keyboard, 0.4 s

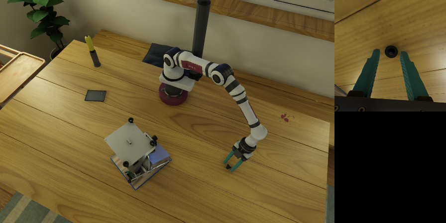R 289 1032 381, -34 91 -24, 59 1 -81, 38. Camera 1054, 0 83 56, 100 1 0

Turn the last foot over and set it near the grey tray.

> d2 f4 w2 k9 j12
